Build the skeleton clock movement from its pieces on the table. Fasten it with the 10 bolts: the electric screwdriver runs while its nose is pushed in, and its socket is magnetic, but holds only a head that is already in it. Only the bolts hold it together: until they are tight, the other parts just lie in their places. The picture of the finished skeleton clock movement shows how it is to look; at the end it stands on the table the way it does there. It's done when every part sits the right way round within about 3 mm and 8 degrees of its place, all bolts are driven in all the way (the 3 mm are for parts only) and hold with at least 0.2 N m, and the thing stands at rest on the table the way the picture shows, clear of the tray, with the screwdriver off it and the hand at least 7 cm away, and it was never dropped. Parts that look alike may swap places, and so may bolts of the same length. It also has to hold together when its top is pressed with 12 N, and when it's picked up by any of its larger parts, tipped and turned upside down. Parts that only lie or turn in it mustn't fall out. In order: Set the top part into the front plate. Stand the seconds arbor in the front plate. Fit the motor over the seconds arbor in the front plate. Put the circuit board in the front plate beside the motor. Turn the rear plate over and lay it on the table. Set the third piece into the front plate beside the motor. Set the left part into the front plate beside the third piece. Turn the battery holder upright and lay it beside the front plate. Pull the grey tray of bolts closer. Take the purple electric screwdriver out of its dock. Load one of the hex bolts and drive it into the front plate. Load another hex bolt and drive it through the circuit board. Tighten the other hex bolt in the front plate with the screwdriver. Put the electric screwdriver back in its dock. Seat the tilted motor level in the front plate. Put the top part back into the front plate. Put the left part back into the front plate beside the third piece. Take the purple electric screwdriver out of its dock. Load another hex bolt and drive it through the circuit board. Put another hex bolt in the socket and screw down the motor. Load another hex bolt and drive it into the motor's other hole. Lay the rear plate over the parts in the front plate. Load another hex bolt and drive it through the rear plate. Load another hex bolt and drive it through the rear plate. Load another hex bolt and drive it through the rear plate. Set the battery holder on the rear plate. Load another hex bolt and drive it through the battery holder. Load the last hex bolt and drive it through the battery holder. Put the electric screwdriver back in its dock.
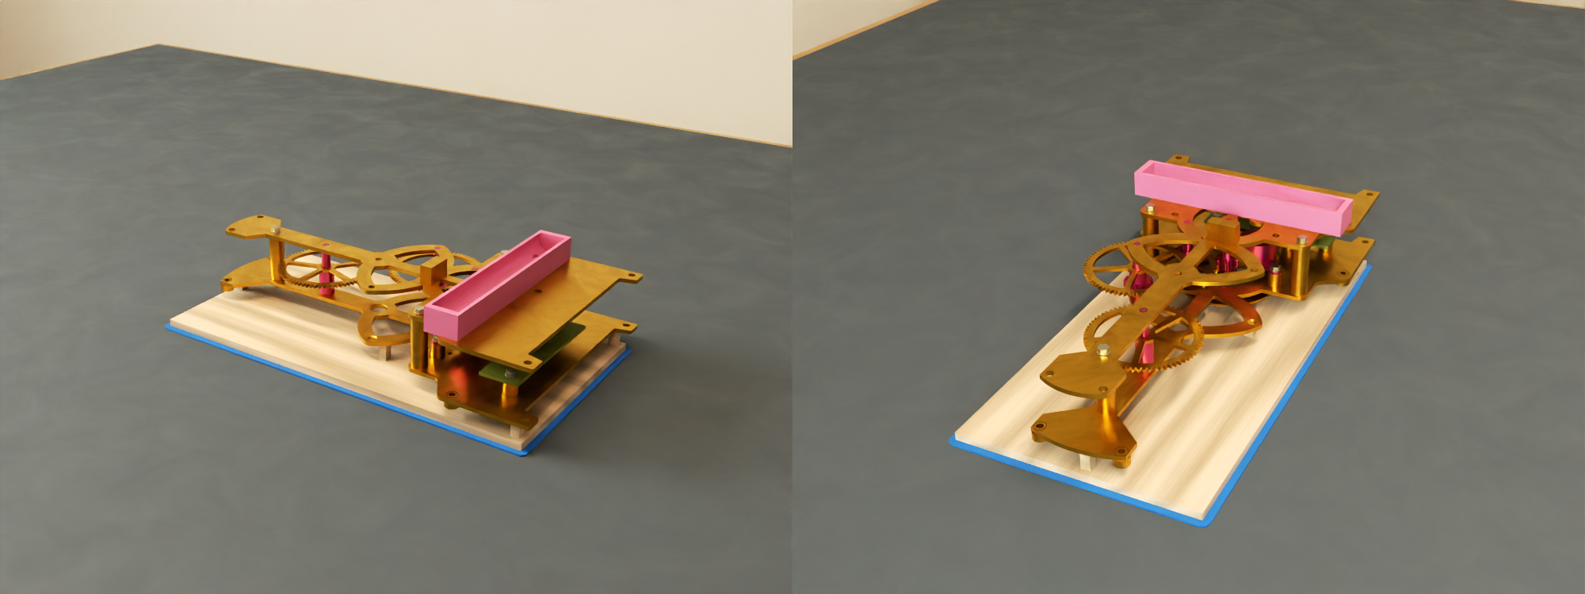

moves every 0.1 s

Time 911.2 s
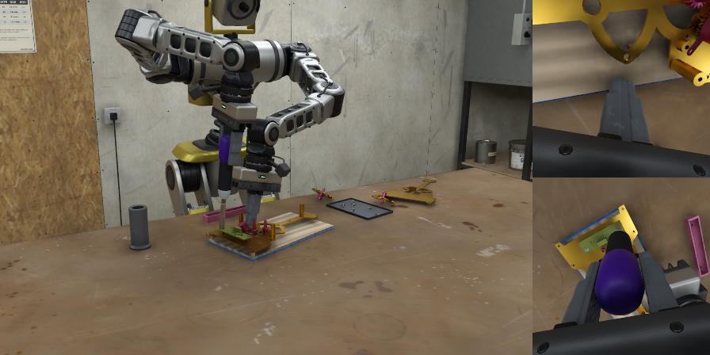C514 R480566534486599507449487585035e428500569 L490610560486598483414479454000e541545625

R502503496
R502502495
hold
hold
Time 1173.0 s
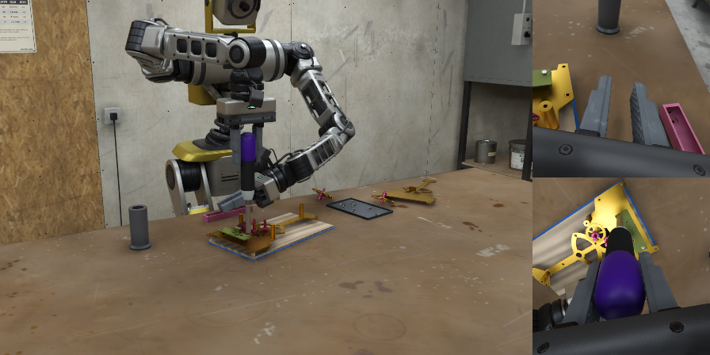C514 R490565526498600503412500452034e433505568 L473600558415534461461508592020e550570644

hold
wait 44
R500496500 L500496501
R499490500 L502483502501500500500
R499484500 L506470504502498499500
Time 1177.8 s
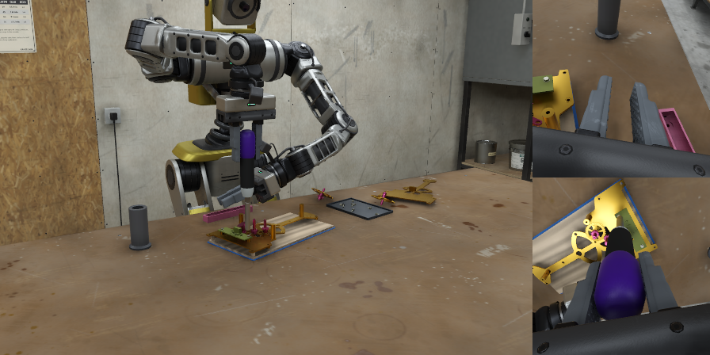C514 R490562526498600503412500452034e433504568 L473595558415535461461507592020e552568644

R499482500 L517465510505495497500
R499482500 L527466517508492497500
R496483500 L535472521510489496500
R491482501 L539478524512488495500
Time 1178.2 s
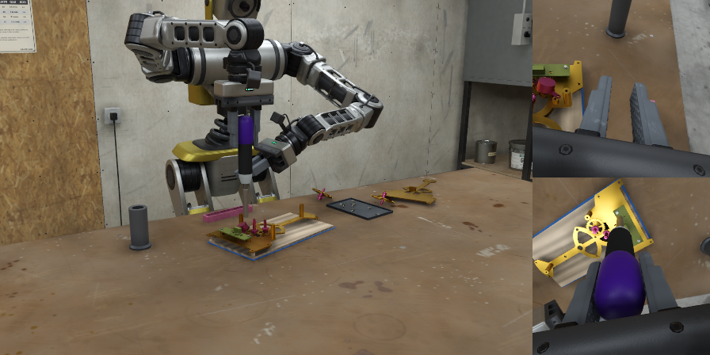C514 R488555526498600503412500452034e433501569 L486581566423545454449499586020e570555647

R487482502 L541481525512487495500
R486482503 L542482524512487495500
R485484503 L542482524513487495500
R483486502 L542482525513487495500
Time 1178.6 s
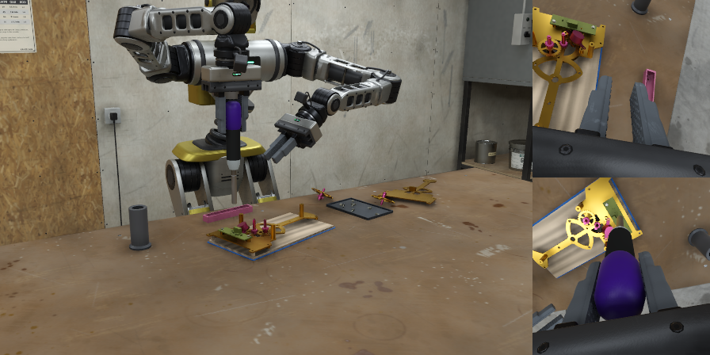C514 R482548527498600503412500452034e426498569 L504573577437559450432489573020e585539657

R480490502 L542482525513487495500
R479492502 L542482526513487495500
R478493502 L542482527512486495500
R478493502 L542481527511486495500e513475532
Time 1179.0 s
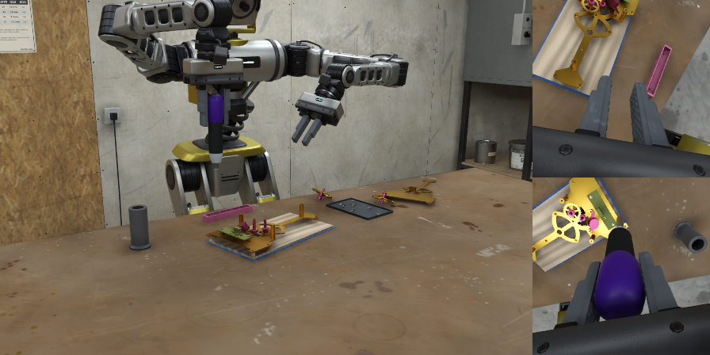C514 R473545528498600503412500452034e418496570 L522565588452571449418483555020e593529671

R478494501 L542481526510485495500
R478494502 L542481526509484494500
R478494502 L542481526507484495500
R479494502 L542481526506484495500
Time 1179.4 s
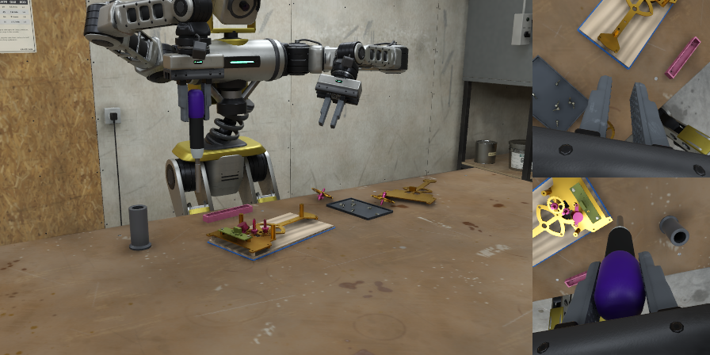C514 R463543528498600503412500452034e409496572 L540557600469580448406485532020e597521686

R481495501 L544482527506483495500
R482495501 L545482527507483495500
R484495501 L545481527507483495500
R485495500 L543479526506483494500
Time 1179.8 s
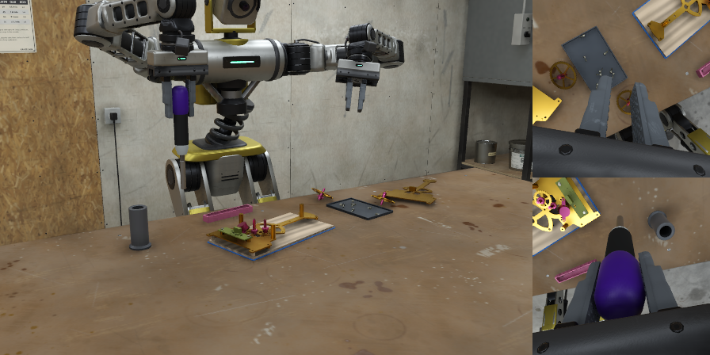C514 R456541529498600503412500452034e403496574 L559548612489586450401490506020e597517700

R487495500 L541480526506483495500
R489496501 L539481525506484495500
R491497501 L535484522505486496500
R493497501 L529487518504489497500
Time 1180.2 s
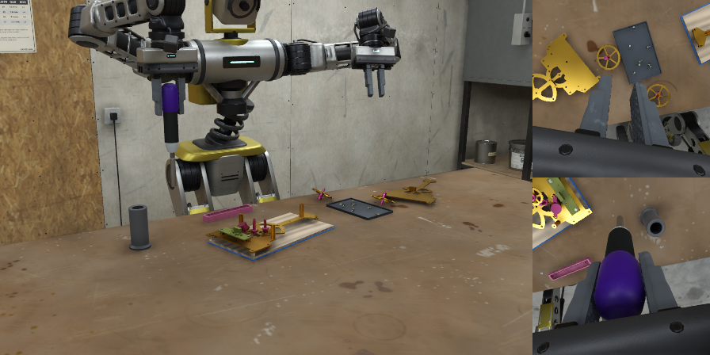C514 R451540529498600503412500452034e399496575 L574541622505589455402497483020e596515709

R493497501 L522491513504492497500
R493497500 L514493508503495498500
L506496504501497499500
L502499501
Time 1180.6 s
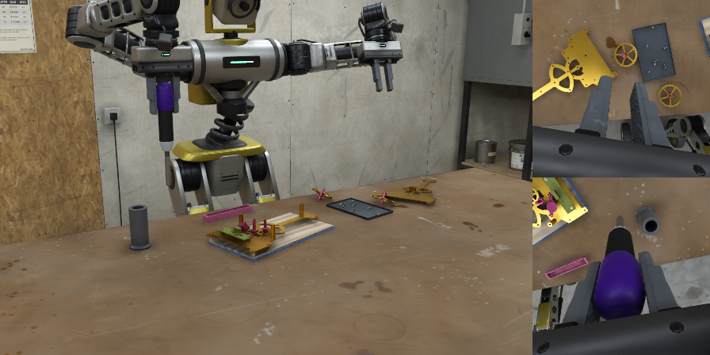C514 R449539529498600503412500452034e397497576 L579538625510590458403500476020e595515711

hold
hold
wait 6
R499499501 L500500499 B500500495
R492499502500502500500 L497500495500502500500 B500500482
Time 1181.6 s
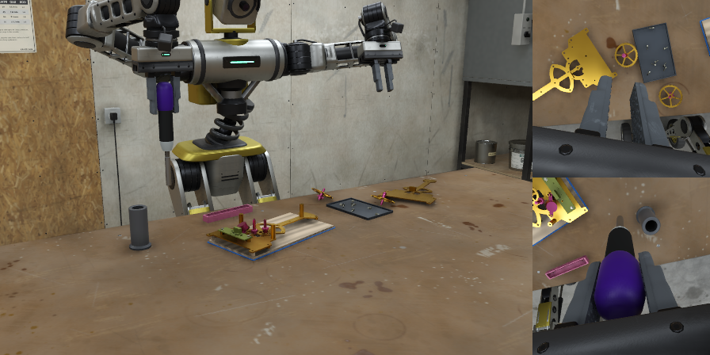C514 R448539529498600503412500453034e397497576 L579539624510590458403500477020e596515710

R480499503500504500500 L492500486500504500500 B500500465
R469500505500506499500 L487499478500506500500e503492477 B500500450
R467499507500506499500 L485499477500506500500 B500500441
R474499508500505500500 L487499483500505500500 B500500440
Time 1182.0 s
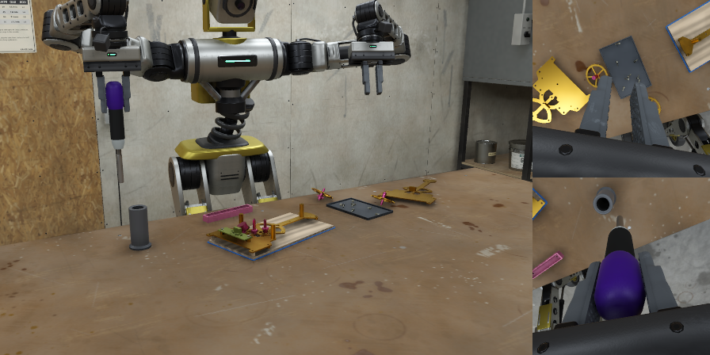C514 R417540536500600503404500472034e375498592 L565538602501591458400500498020e599513684

R488499506 L493501492 B500500447
R504498500500499501500 L502500502500500500500 B500500460
R518498493500496500500 L512500511500497500500 B500500477
R529499487500494500500 L519500518499494500500
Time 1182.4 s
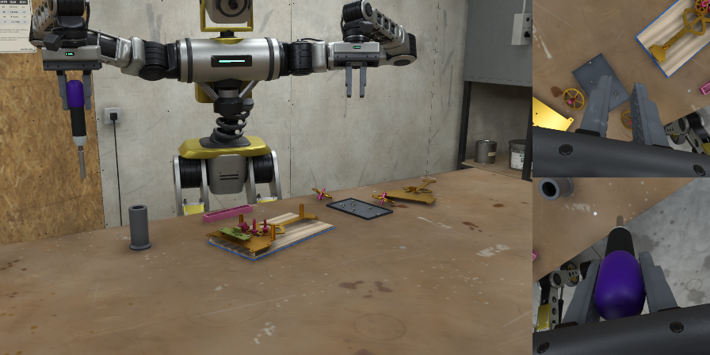C514 R400540544500600503401500484034e365499604 L555538590495591458401500511020e599513668

R531499485500494500500 L520500520499493500500
R525499489500495500500e520493488 L515500516500495500500
R513499494 L507500509e500503510
R504498498499499500500 L503499504500499500500
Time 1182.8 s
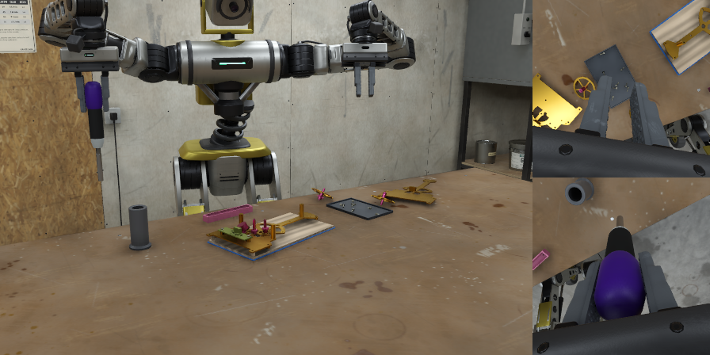C514 R410540539499600503403500477034e373496598 L561539597498591458400500503020e600515676

L501499501
R500499500
hold
hold
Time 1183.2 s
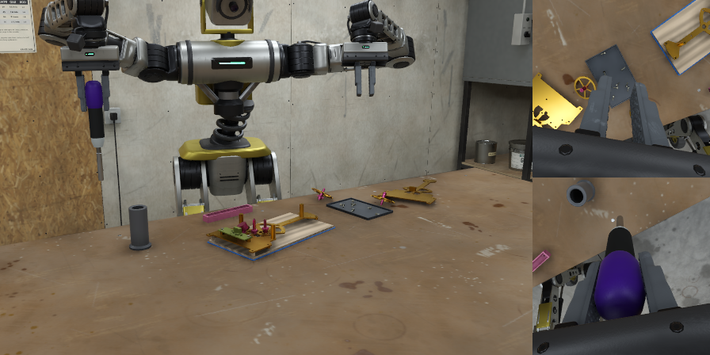C514 R410540539499600503403500477034e373496598 L562539597499590457400500503020e600515677

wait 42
R501499500
R509500496500497500500
R519502491500493500500
R528504488500490500500
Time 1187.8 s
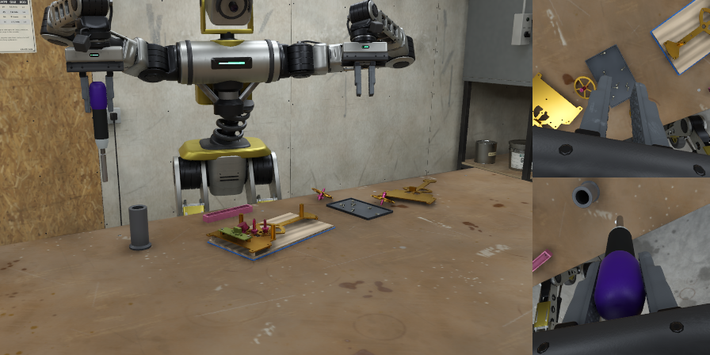C514 R413540538499600503403500474034e376496596 L562538597499590457400500503020e600515677

R533504486500488500500
R531504487500489500500
R526504489500491500500
R520503492499493500500
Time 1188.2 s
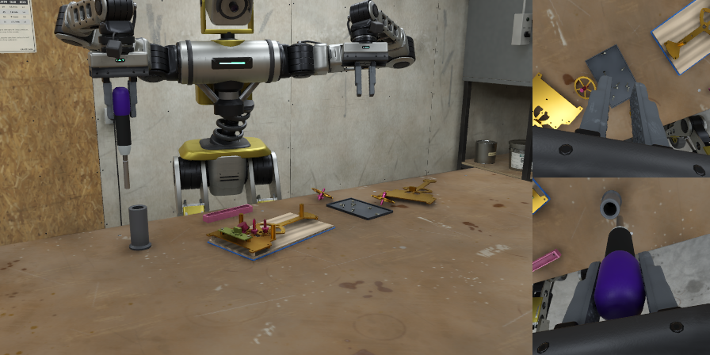C514 R427542532498600503410500457034e387496589 L562539597499590457400500503020e600515677

R514502494499494500500
R508500497
hold
hold
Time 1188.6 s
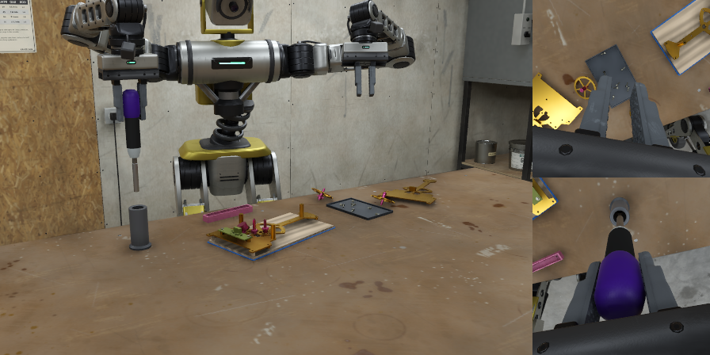C514 R431543530498600502412500453034e391496588 L562539597499590457400500503020e600515677

hold
hold
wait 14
R500507502
R499519505
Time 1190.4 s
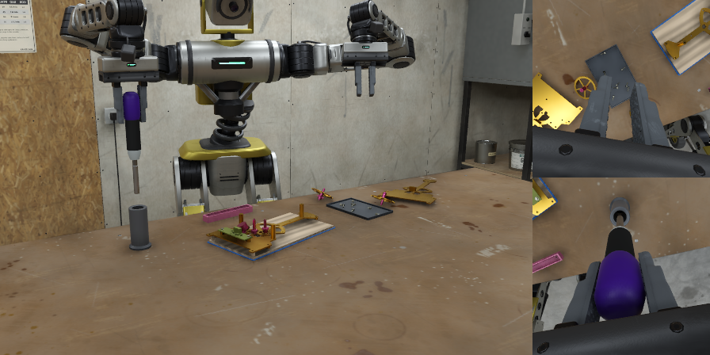C514 R431544531498600502412500453034e390496588 L562539597499590457400500503020e600515677

R498528505501500500500
R500531502
R501532500
R500532500
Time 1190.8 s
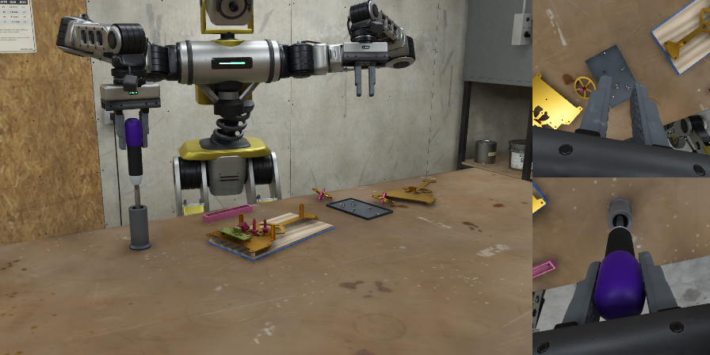C514 R431560532498600503412500453034e388502587 L562539597499590457400500503020e600515677

R499530500e498509498
R500527500
R501521500
R500514500
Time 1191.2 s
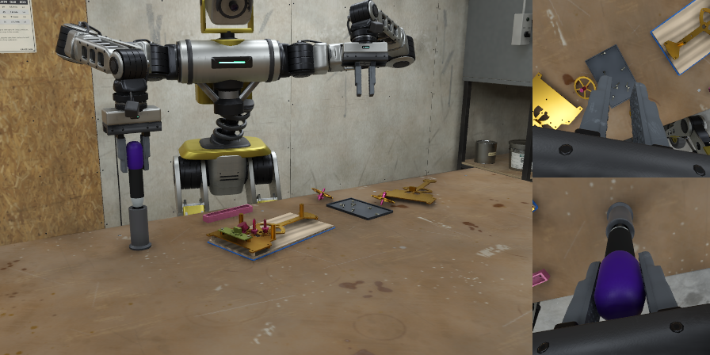C514 R431571532498600503412500453034e387506586 L562539597499590457400500503020e600514677

R499509500
R499505500
R500502500
hold
hold
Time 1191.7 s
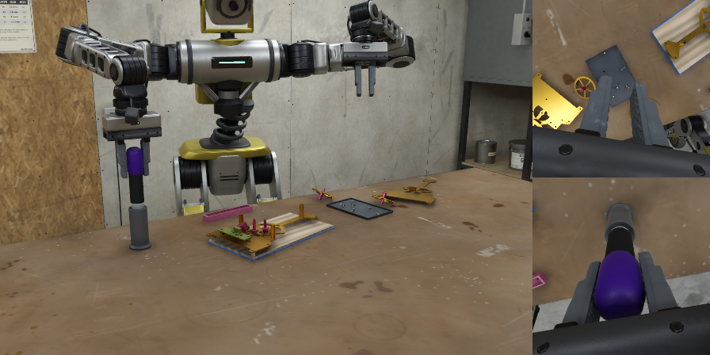C514 R431573532498600503412500453034e387507586 L562539597499590457400500503020e600514677

hold
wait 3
R500500499499500500528
hold
R500501500
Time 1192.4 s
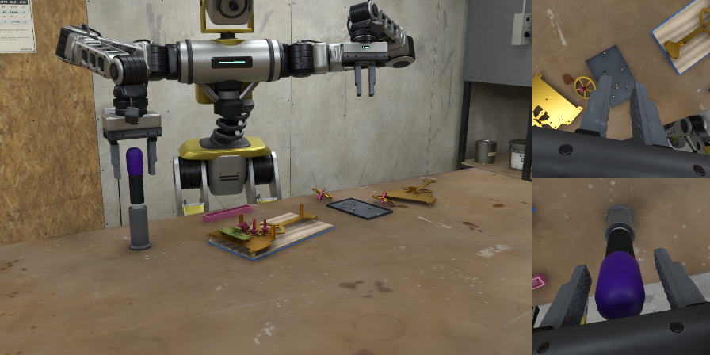C514 R431573531498600503412500453062e387507586 L562539597499590457400500503020e600514677

hold
hold
R500491501
R500477500
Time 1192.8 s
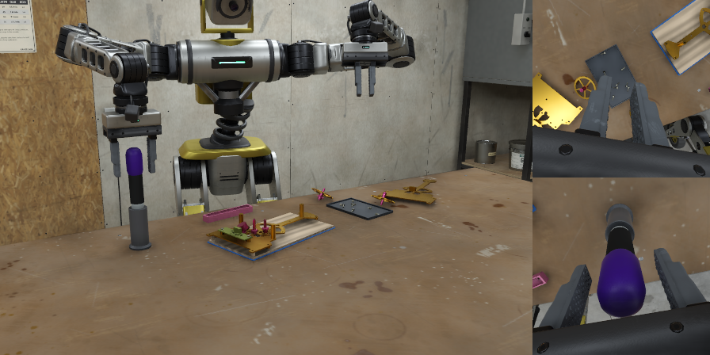C514 R431571532498600503412500453062e387507586 L562539597499590457400500503020e600514677

R500464500
R500457500
R500459501
R501465500
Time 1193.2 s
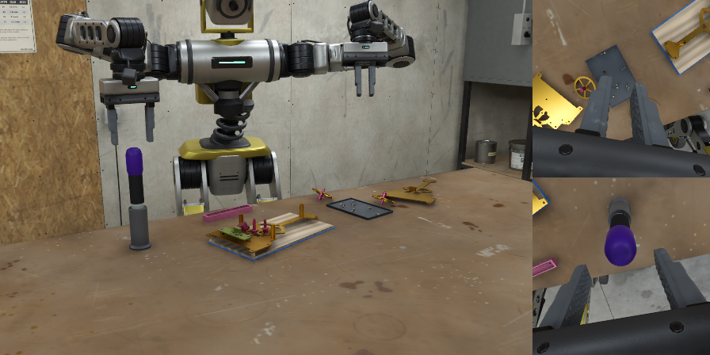C514 R431555532498600502412500453062e387501588 L562539597499590457400500503020e600514677

R501473500
R500480500
R499488500
hold
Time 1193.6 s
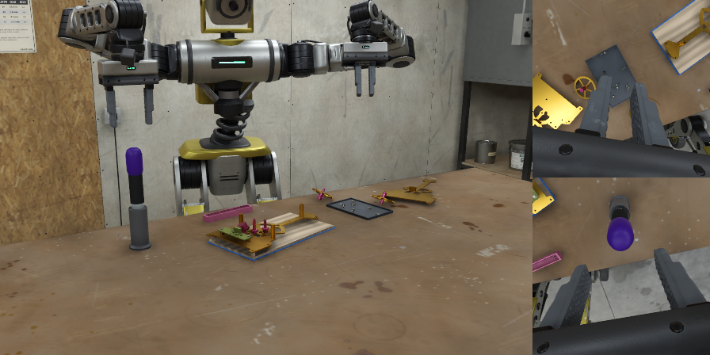C514 R431546532498600503412500453062e389497588 L562539597499590457400500503020e600514677

hold
R500500500
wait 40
R501500500 L501500501 B500500505
R508500498500498500500 L504500505500499500500 B500500518
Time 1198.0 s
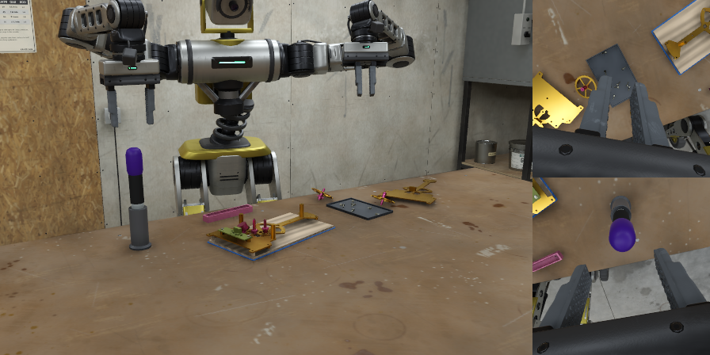C514 R433546531498600503413500452062e389497588 L563538599499590457400500502020e600515678

R520500495500496500500e519497494 L511500513500496500500 B500500536
R531500494500494500500 L516500520500494500500 B500500551
R534499496500494500500 L516500523500494500500 B500500559
R526500498500495500500 L511500518500495500500 B500500560
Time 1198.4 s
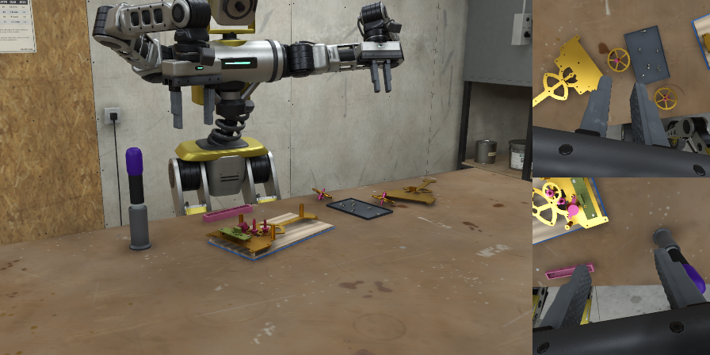C514 R468546527498600503426500432062e413497576 L579538623509590458402500478020e597517704

R512500500 L504500509 B500500553
R497500500500500500500 L498500498500500500500 B500500540
R481500498500503500500 L494500486500503500500 B500500522
R469500497500506499500 L490500476500506500500
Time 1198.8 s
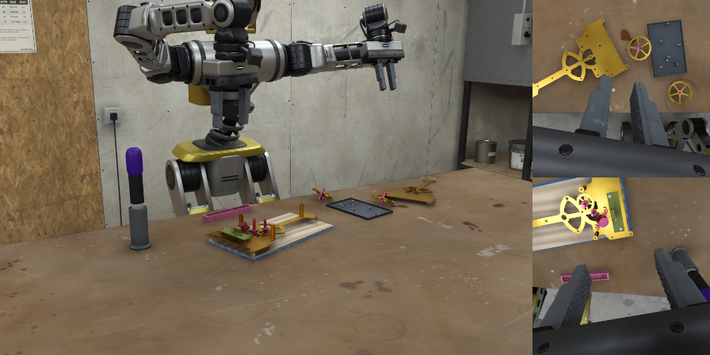C514 R481546528497600502433500426062e426497570 L583539632513590459405500470020e593517720

R466500497500507499500 L489500474501507500500
R474501499500505500500 L491500481501505500500
R487500500 L496500490
R496499500
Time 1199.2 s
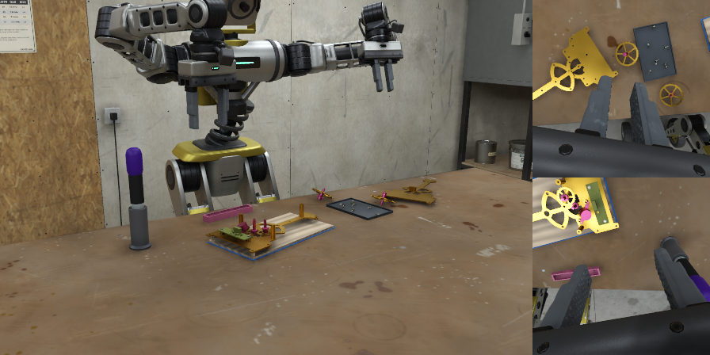C514 R471546527498600502428500431062e416497570 L580539625510591459403500476020e595515711

R499500500 L500500500499500500500
R499500500
hold
L500500499
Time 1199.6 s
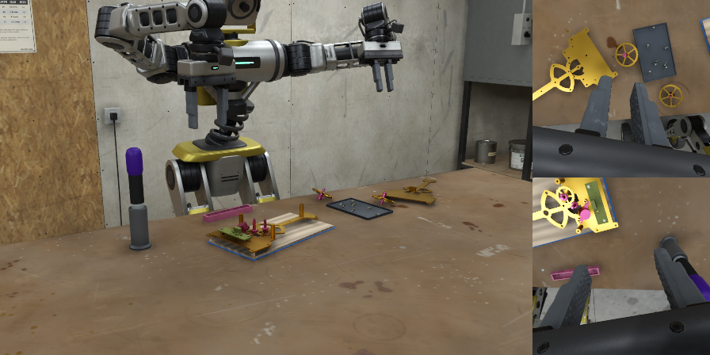C514 R471546527498600503428500430062e416497570 L580539625510590458403500476020e595515712

R499500500500501500500
R500500500500500500500 L500500500
L500500501
hold
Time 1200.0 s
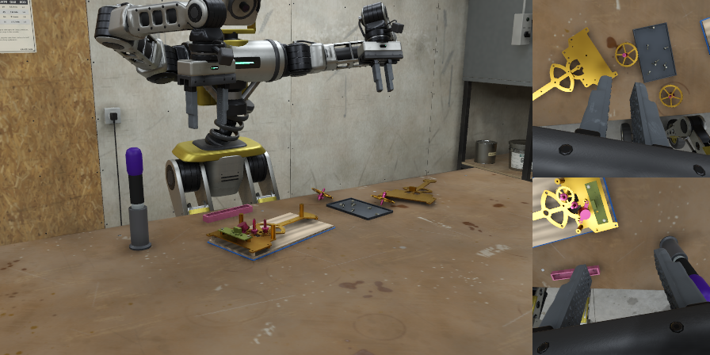C514 R471546527498600503428500430062e416497570 L580539625510590458403500476020e595515712

hold
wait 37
R500500500500500500494
R506509502500495500500
R514522504500487500500
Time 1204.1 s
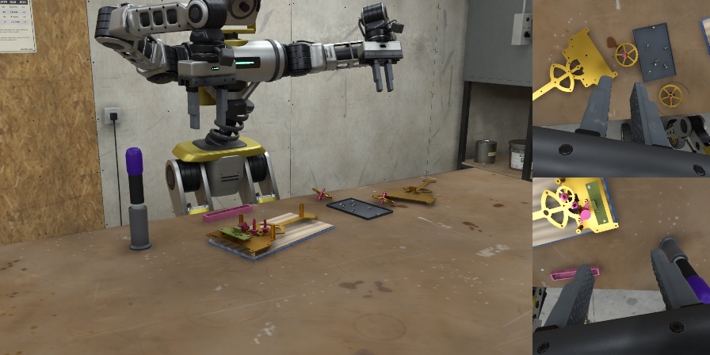C514 R472547527498600502430500428056e416498570 L580539625510590458403500476020e595515712

R522533507500480499500
R528539509499475499500
R530542509499473499500
R530543509500473499500
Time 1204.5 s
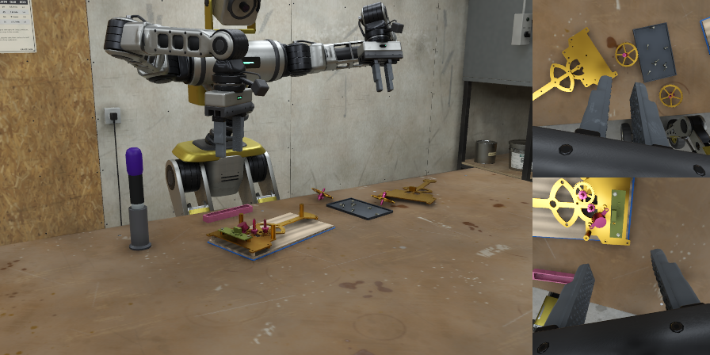C514 R481561530498600501454500411056e422504568 L580539625510590458403500476020e595515712

R529543509500473499500
R528542508500473498500
R526539508500476498500
R522534507499480499500
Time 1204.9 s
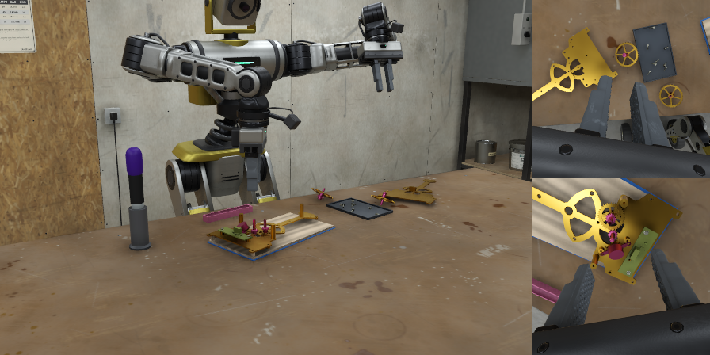C514 R495582534499600501497501400056e432514566 L580539625510590458403500476020e595515712

R515527505499486499500
R507522502500493499500
R502514500500498500500
R501506500
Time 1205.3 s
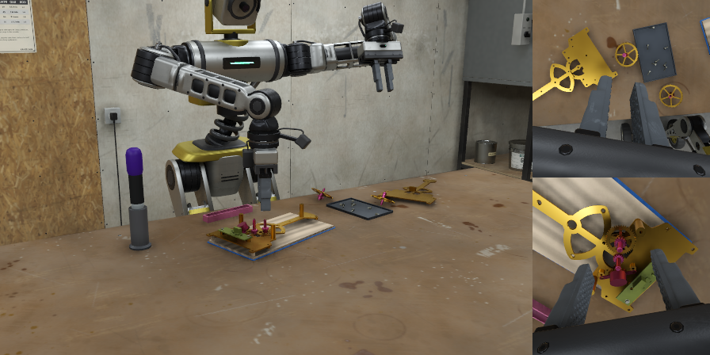C514 R499591536500600501511501401056e436519566 L580539625510590458403500476020e595515712

hold
hold
hold
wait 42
R499502500500500500460
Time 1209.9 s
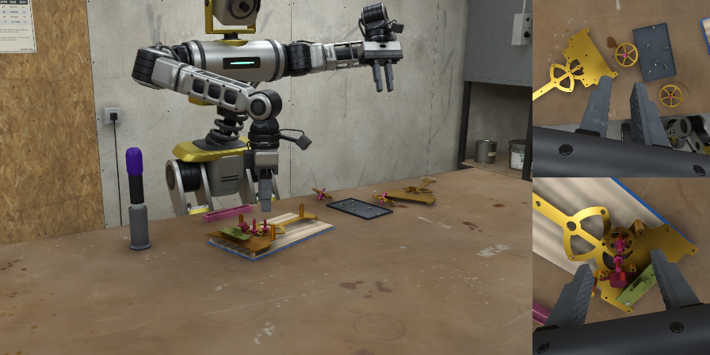C514 R499592536500600500511500401056e436519566 L580539625510590458403500476020e595515712

R499509501500500500460
R500517501500500500470
R501520500
R501518500e505506501
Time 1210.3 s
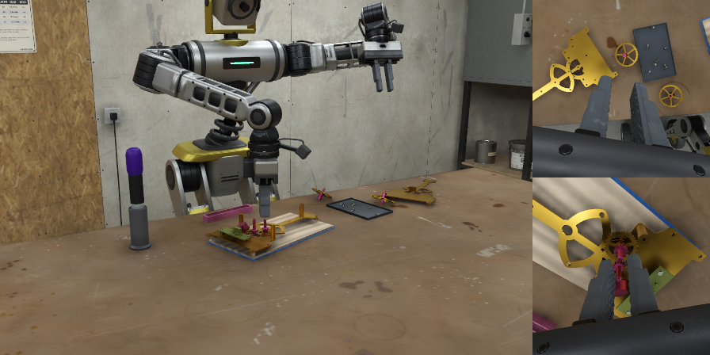C514 R499597536500600500511500401014e437522567 L580539625510590458403500476020e595515712

R500514500
R500510500
hold
R500501500
